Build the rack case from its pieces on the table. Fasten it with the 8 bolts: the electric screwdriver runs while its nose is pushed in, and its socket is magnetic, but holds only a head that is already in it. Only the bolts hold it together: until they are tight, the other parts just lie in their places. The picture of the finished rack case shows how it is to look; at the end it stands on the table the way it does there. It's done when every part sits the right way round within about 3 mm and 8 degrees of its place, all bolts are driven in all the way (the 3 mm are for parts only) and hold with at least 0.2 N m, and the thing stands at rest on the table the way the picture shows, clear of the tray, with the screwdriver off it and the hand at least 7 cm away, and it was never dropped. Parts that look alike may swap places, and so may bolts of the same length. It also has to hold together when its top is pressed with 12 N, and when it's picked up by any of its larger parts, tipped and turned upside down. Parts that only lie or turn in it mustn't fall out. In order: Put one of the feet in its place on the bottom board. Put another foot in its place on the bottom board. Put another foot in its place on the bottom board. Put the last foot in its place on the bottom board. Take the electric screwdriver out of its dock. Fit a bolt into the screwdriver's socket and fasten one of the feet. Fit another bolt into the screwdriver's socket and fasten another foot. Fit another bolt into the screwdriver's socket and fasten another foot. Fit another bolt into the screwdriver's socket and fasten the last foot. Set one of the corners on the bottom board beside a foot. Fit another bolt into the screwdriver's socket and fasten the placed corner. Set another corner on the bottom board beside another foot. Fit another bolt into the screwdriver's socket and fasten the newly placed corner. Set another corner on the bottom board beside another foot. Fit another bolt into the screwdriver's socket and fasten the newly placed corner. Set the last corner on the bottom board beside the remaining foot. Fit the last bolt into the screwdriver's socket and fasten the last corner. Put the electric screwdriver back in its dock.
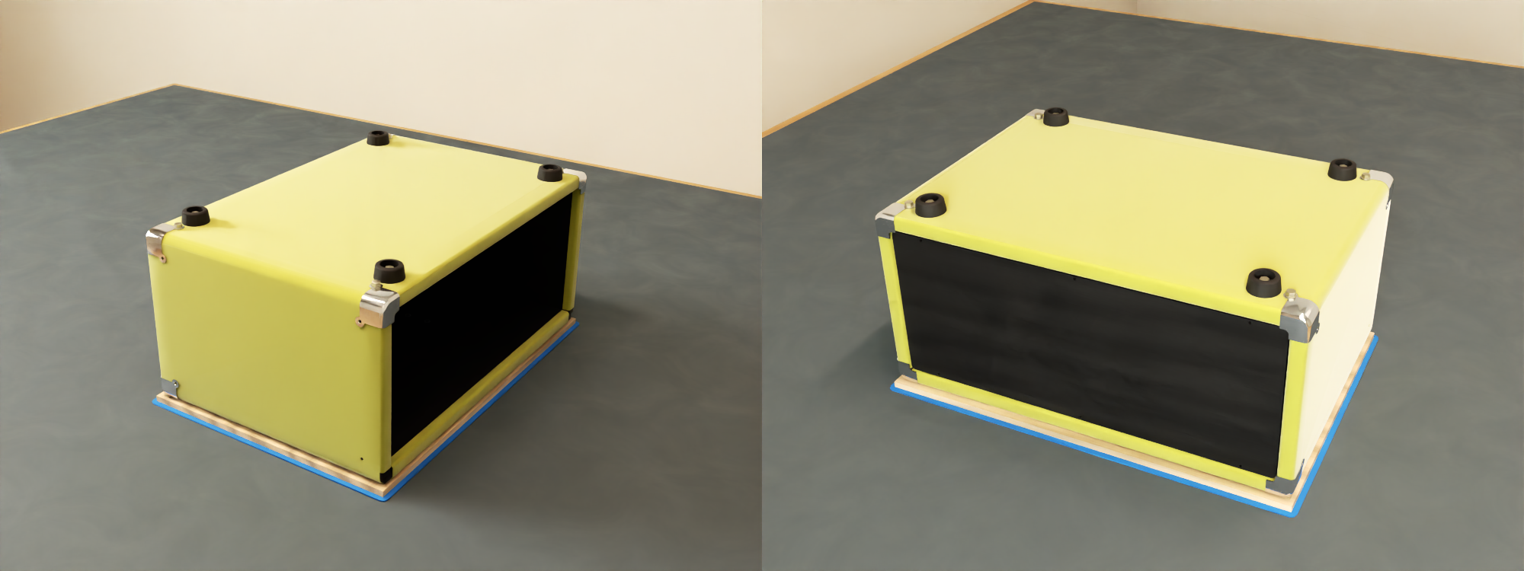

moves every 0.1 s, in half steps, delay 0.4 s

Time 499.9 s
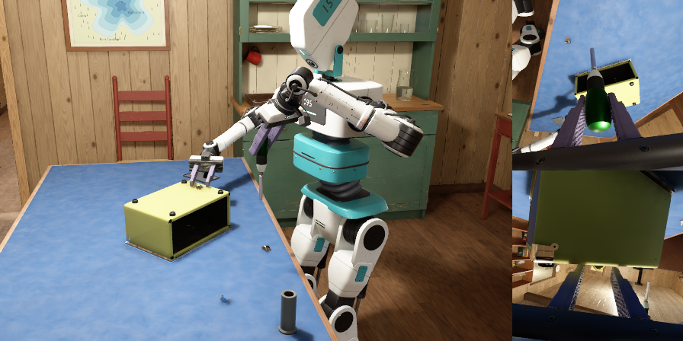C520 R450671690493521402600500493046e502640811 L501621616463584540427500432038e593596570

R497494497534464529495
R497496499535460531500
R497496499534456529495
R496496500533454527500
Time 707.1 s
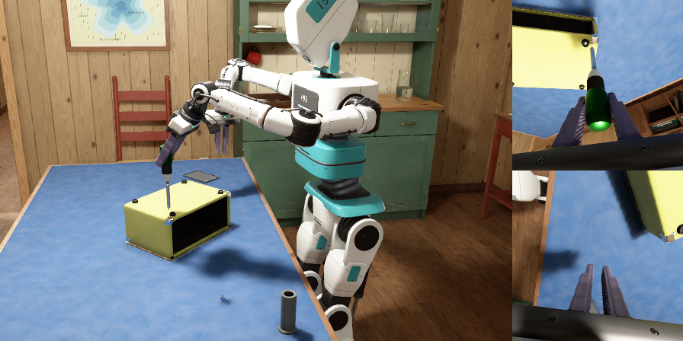C520 R468657738493599514406498467015e481587800 L427635630450584520463501407038e531596590

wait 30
L500500500
L500506500
L500512500
L502516499
L504518498
L502514499
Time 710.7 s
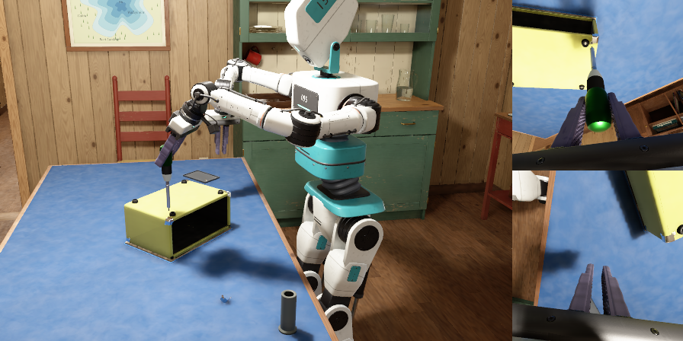C520 R468657738493599514406498467015e481587800 L427636630450584520463501407038e531596590

L499510498
L500506500
L502504499
hold
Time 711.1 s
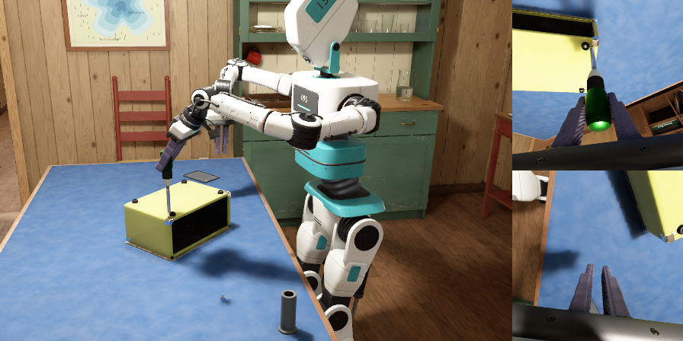C520 R468657738493599514406498467015e481587800 L427640630450584521463501407038e532598589

L500500500
hold
hold
hold
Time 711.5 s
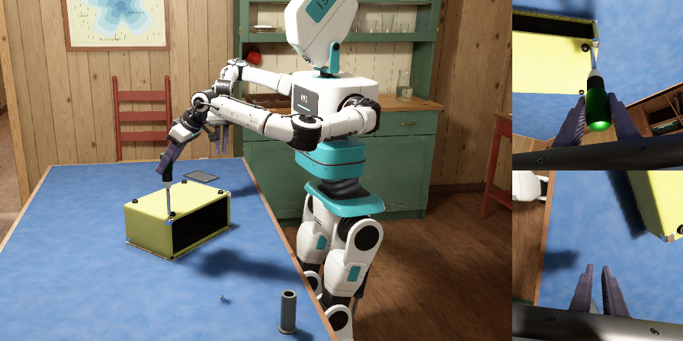C520 R468657738493599514406498467015e481587800 L427641630450584520463501407038e532599589

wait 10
L500500500
L502502499
L502502499
L503500497
L502500499
L500500504
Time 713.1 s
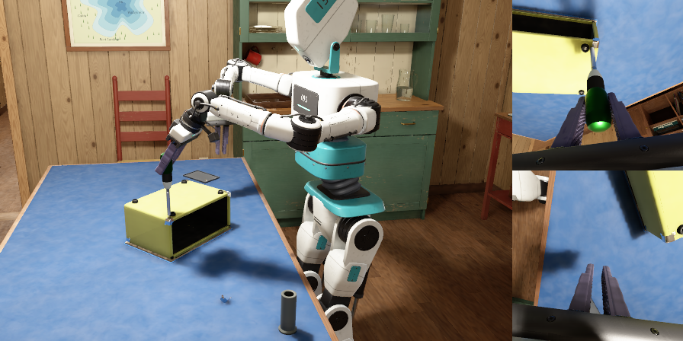C520 R468657738493599514406498467015e481587800 L427642630450584520463501407038e532599589

L499500503
L500500496
L502500495
L504500500
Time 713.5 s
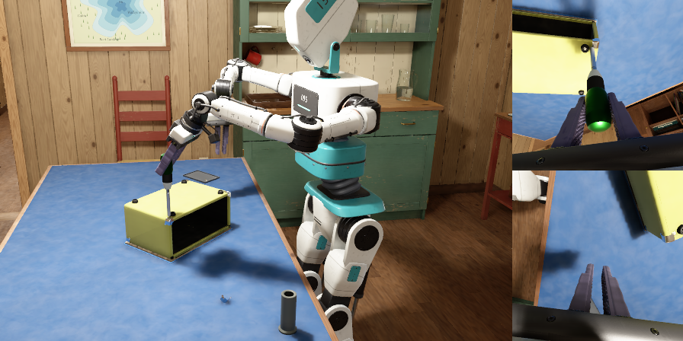C520 R468657738493599514406498467015e481587800 L427642630450584521463501407038e532599589

L502500504
L496500502
L497500499
L503500497
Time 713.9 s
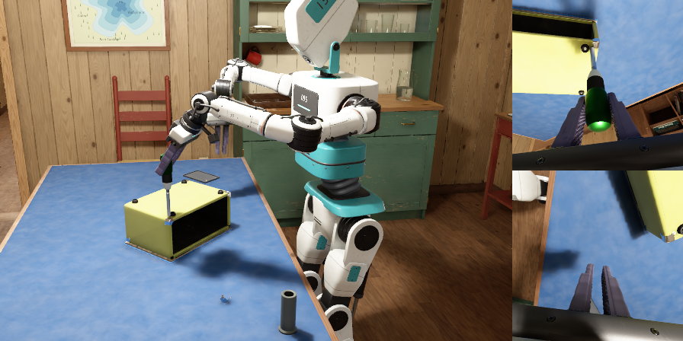C520 R468657738493599514406498467015e481587800 L427642630450584521463501407038e533599589

L504500498
L502500504
L501502502
L500504500
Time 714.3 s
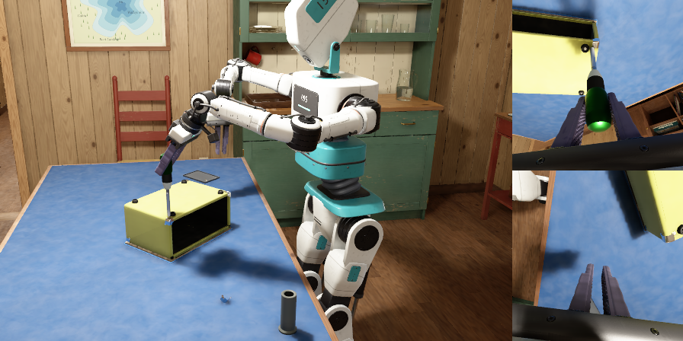C520 R468657738493599514406498467015e481587800 L427642630450584521463501407038e532599589

L501510497
L501514497
R500500500 L501514497
hold
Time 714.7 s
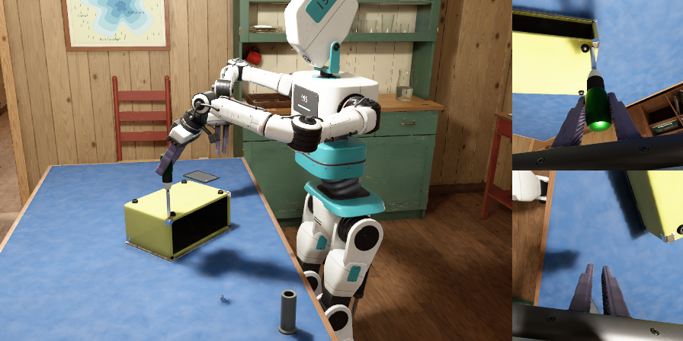C520 R468657738493599514406498467015e481587800 L427642630450584520463501407038e532599589

hold
L502512499
hold
hold
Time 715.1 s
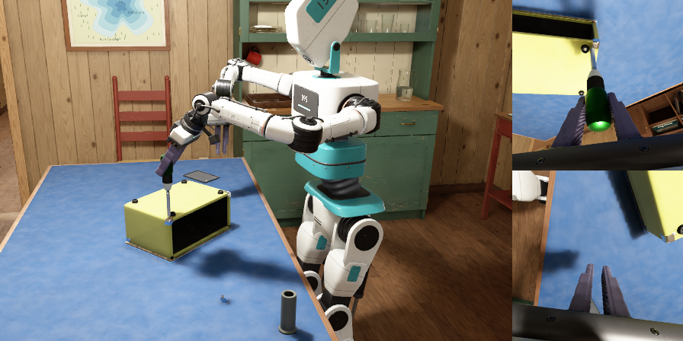C520 R468657738493599514406498467015e481587800 L427642630449584521463501407038e533600589

hold
hold
hold
hold
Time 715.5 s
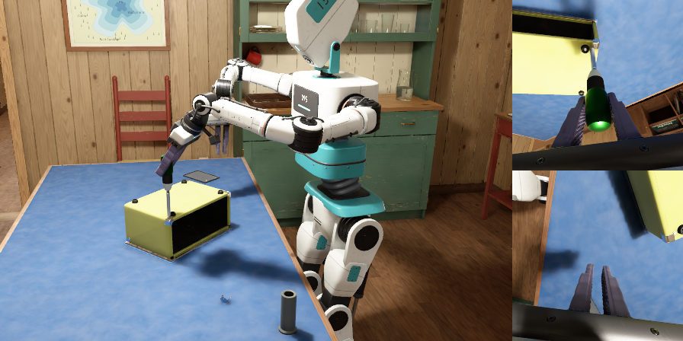C520 R468657738493599514406498467015e481587800 L427643630449584521463501407038e533600588

hold
hold
hold
hold
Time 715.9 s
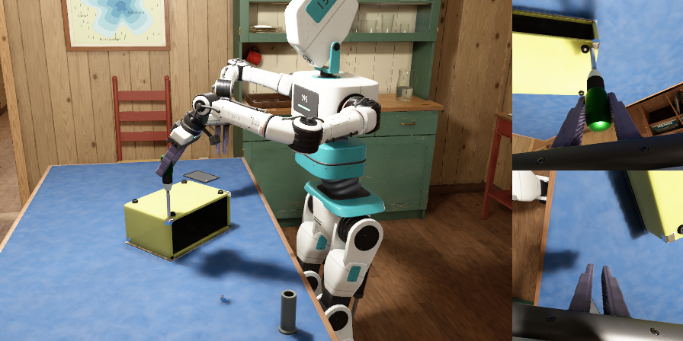C520 R468657738493599514406498467015e481587800 L427643630449584521463501407038e533600588

hold
hold
hold
hold
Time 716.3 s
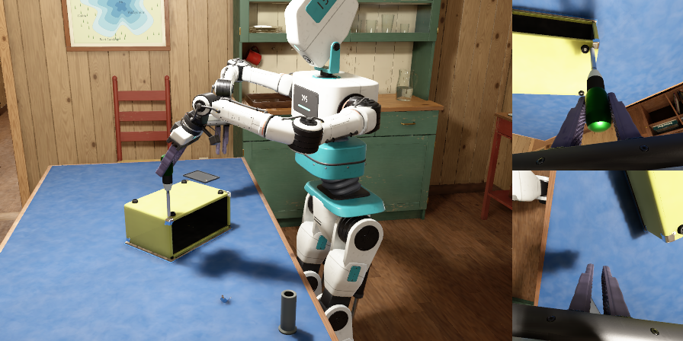C520 R468657738493599514406498467015e481587800 L427643630449584521463501407038e533600588

hold
hold
hold
L500510500
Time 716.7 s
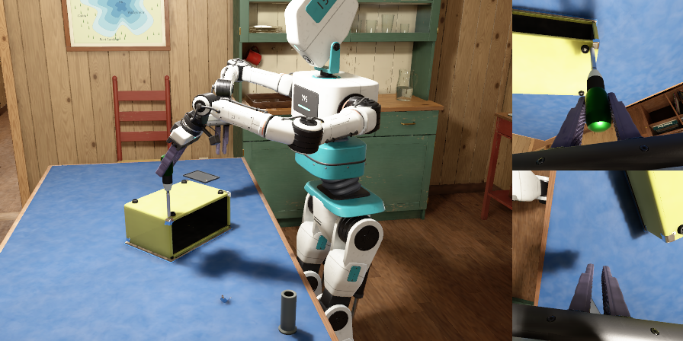C520 R468657738493599514406498467015e481587800 L427643630449584521463501407038e533600588

hold
L500512500
hold
hold
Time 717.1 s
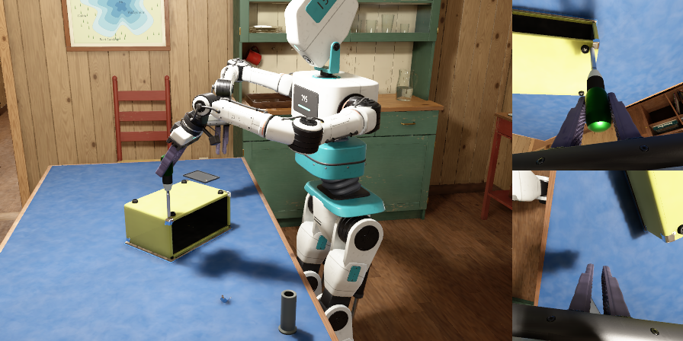C520 R468657738493599514406498467015e481587800 L427643630449584521463501407038e533600589

hold
hold
L501512497
hold
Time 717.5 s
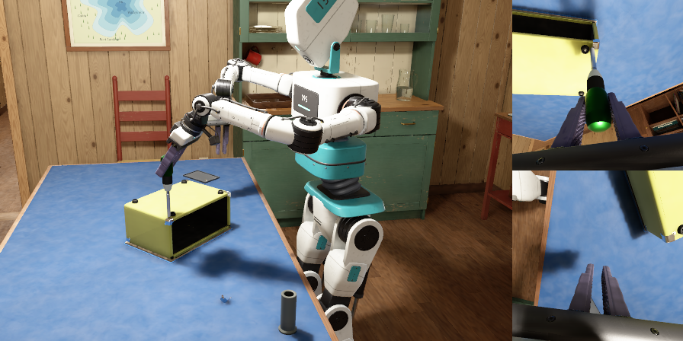C520 R468657738493599514406498467015e481587800 L427643630449584521463501407038e533600589

hold
hold
hold
hold
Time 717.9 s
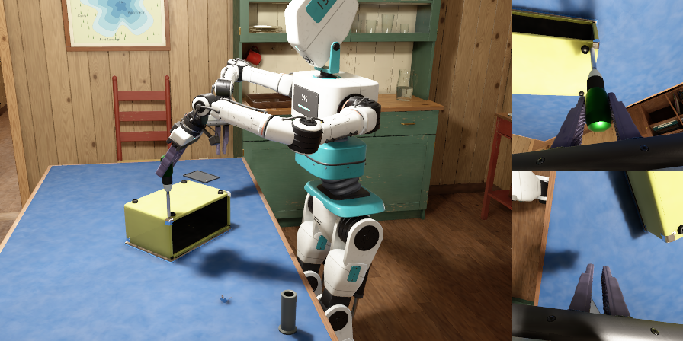C520 R468657738493599514406498467015e481587800 L427643630449584521463501407038e533601589

L502512499
hold
hold
hold
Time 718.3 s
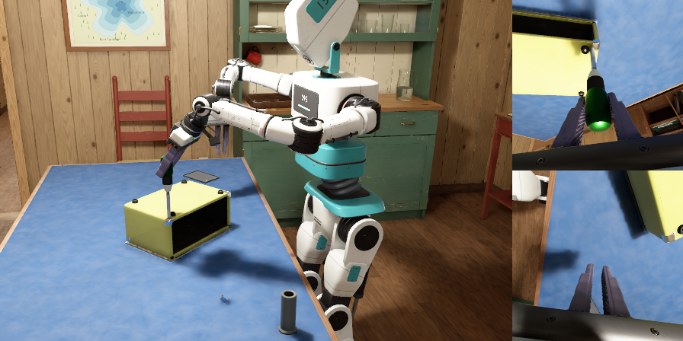C520 R468657738493599514406498467015e481587800 L427643630449584521463501407038e533601588

hold
hold
hold
hold
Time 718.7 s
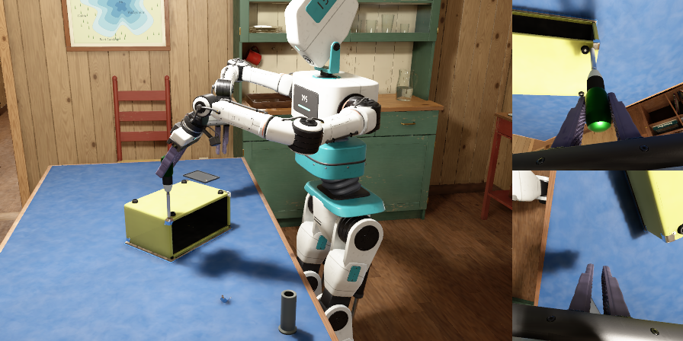C520 R468657738493599514406498467015e481587800 L427644630449584521463501407038e533601588

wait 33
L499508498
L500506500
L502498499
L502488499
L501470497
L502448499
L503432501e495460509
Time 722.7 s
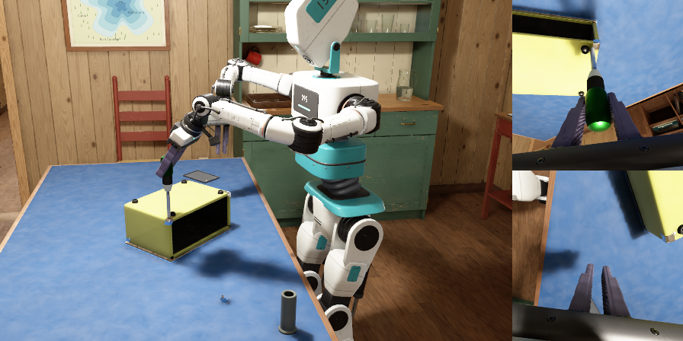C520 R468657738493599514406498467015e481587800 L427643630449584521463501407038e533600589

Re502492499 L501428502
L499428503
L499434503
L502456499
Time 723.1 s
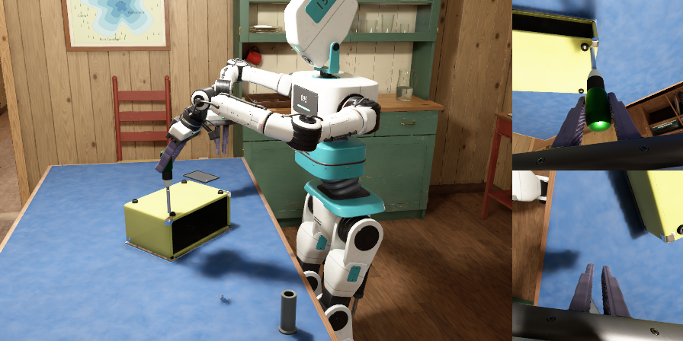C520 R468657738493599514406498467015e481588800 L427636630450584521463501407038e532595590

L500470500
L500484500
hold
L500498500
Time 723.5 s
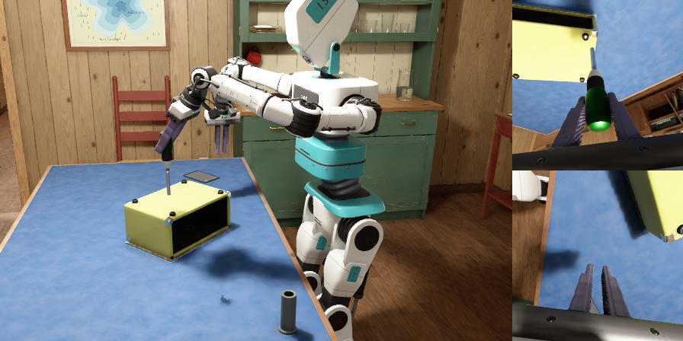C520 R468657738493599514406498467015e481586800 L427622630450584521463501407038e531588592

hold
hold
hold
R500504500 L500504500
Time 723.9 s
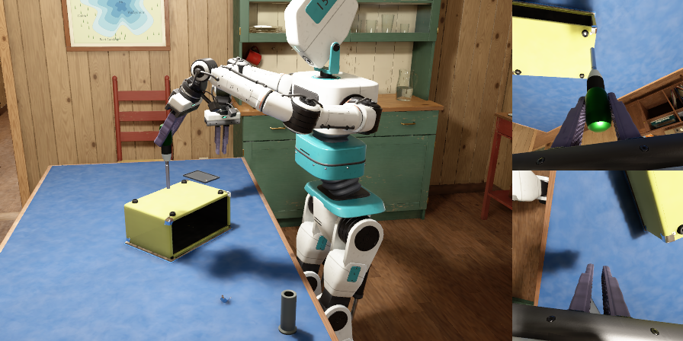C520 R468657738493599514406498467015e481586800 L427619630450584520463501407038e530587592

R500518500e500518500 L500516500e500522500
R500534500e500536500 L502532499e500538500
R500540500e500542500 L500538500e500544500
R500532500 L500530500
R501518502e500520500 L503516501
hold
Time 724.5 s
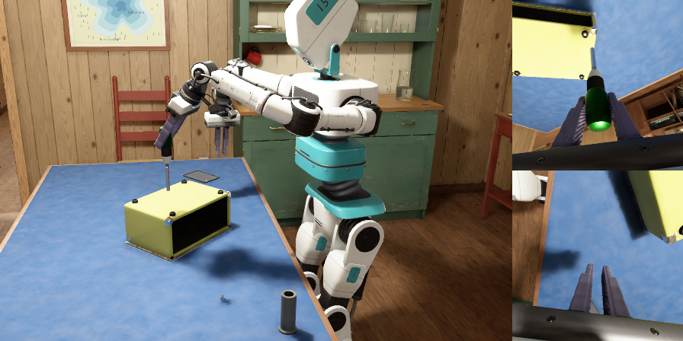C520 R468661738493599514406498467015e481590800 L427623630450584521463501407038e530592592

hold
L500496500
hold
hold
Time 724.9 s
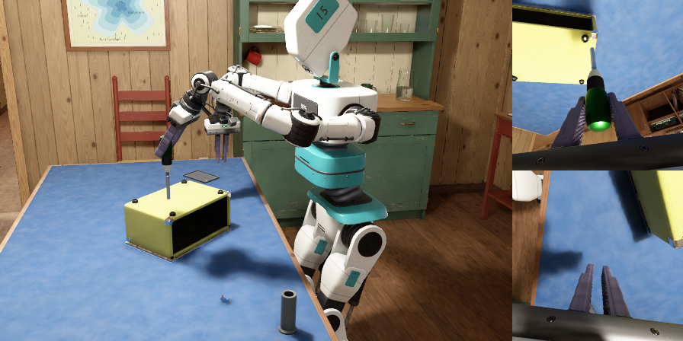C520 R468666738493599514406498467015e481595800 L427628630450584520463501407038e530597592

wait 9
R502498499
R502492499
R500486500
R500480500
R500476500
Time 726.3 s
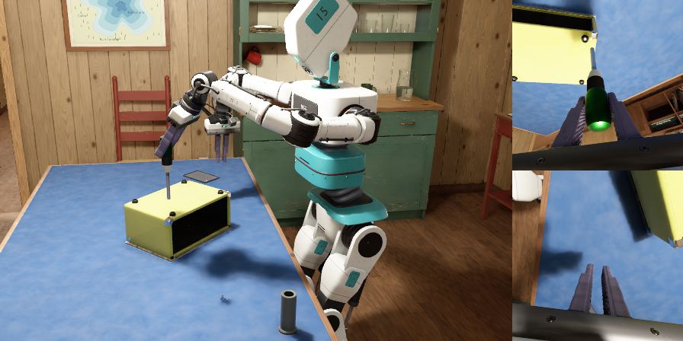C520 R468666738493599514406498467015e481595800 L427628630450584520463501407038e530597592

R500478500
R500484500
hold
hold
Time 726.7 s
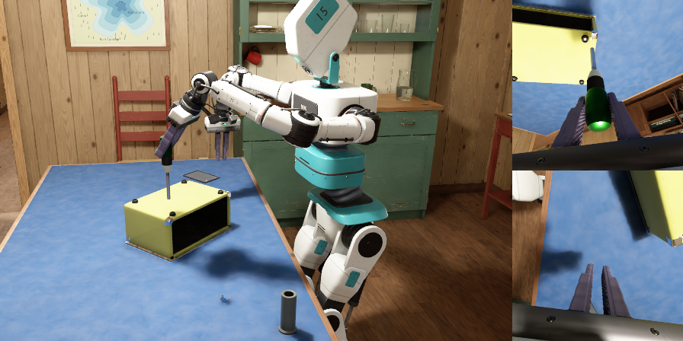C520 R468662738493599514406498467015e482594800 L427628630450584520463501407038e530597592

hold
hold
hold
B500500501
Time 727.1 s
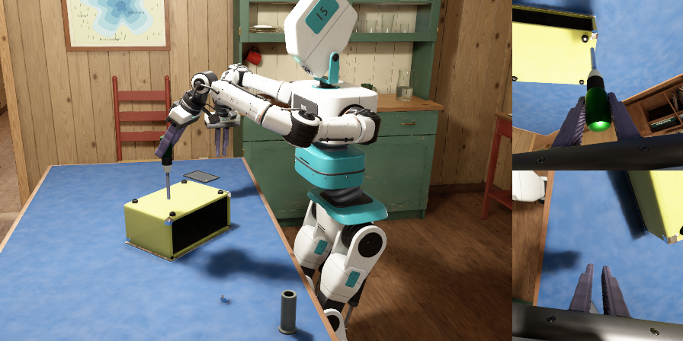C520 R468659738493599514406498467015e482593800 L427628630450584520463501407038e530597592

R499500498 L503498497 B500500505
R498500490500498500500 L508498488500498500500 B500500513
R497500482500494500500 L513498475500494500500 B500500521
R496500476500494500500 L519498468500494500500 B500500528
R496500476500494500500 L521498467500494500500 B500500534
R496498476500494500500 L521498469500494500500 B500500541
R496498476500494500500 L522498471500494500500 B500500548
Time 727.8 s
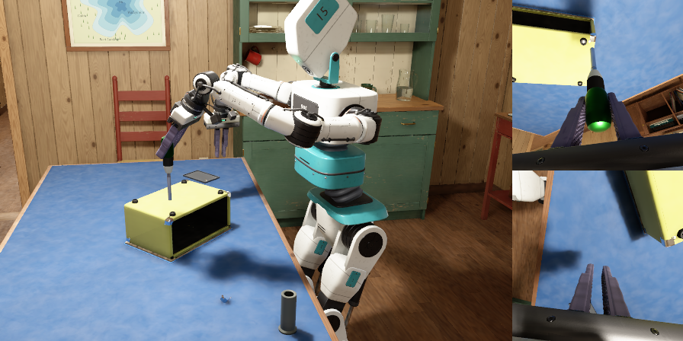C520 R467660734492599514407498464015e477593794 L430628624449584518467501406038e536597589

R498500475500494500500 L523498473502494499500 B500500554
R501500478500494500500 L522498475502494499500 B500500559
R502500480499494503500 L524498479500494500500 B500500564
R503500481499496503500 L523498482 B500500569
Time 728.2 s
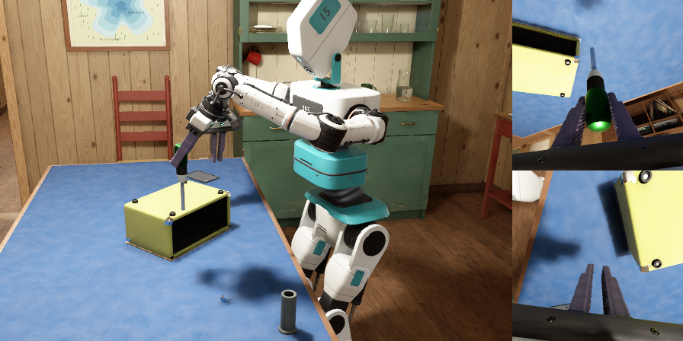C520 R464660716491599513414498449015e466592776 L445628601447584510483501401038e556598581

R504500483500496500500 L521498484500496500500 B500500573
R503500486500496500500 L519498488500496500500 B500500576
R503500488500496500500 L516498491500496500500 B500500578
R503498492 L515498494 B500500580
